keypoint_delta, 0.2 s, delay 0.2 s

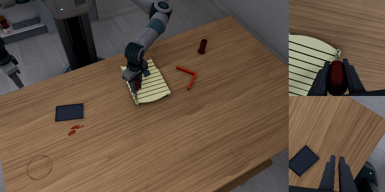R -580 915 691, 0 100 0, -74 0 68, 10. L -24 989 728, 2 100 -1, -68 1 -74, 32. Base. Camera 1133, 2 82 57, 100 -2 0

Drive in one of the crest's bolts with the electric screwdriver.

R500500500503500497497500503 L500504501521501522478501476
